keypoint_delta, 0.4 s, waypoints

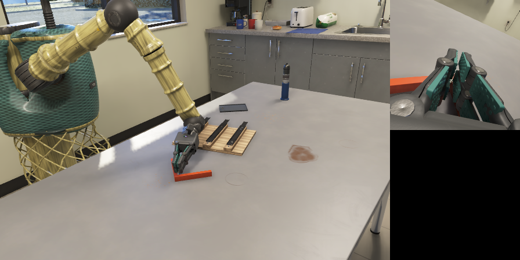R -93 562 931, -26 26 -93, -96 0 27, 6. Base. Camera 1374, -3 42 91, 100 6 0

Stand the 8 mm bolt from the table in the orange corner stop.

R496500499495500502506500499 B500500500
